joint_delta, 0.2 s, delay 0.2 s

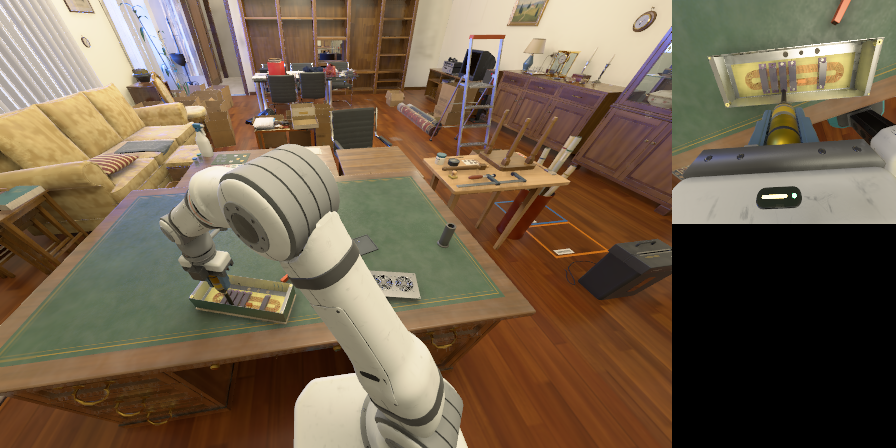R joints -51 29 97 0 54 -113, 408 424 162, 0 1 -100, -29 -96 -1, 32. Torso joints 430. Base. Camera 7 140 709, 74 -9 -66, -12 -99 0

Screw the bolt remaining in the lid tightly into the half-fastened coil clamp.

R500499505500496499468 B500500500
